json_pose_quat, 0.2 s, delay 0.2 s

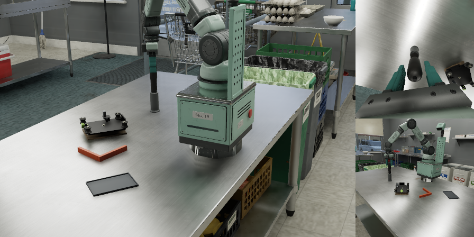R 425 -262 205, -1 0 -100, -52 85 0, 50. Camera -629 1469 713, 44 -83 -35, -88 -47 -2
{"arm": {"position": [0.425, -0.262, 0.205], "rotation": [0.004, 0.271, -0.962, -0.001], "gripper": 0.050}}

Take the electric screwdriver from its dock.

{"arm": {"position": [0.425, -0.261, 0.180], "rotation": [0.003, 0.271, -0.963, 0.000]}}
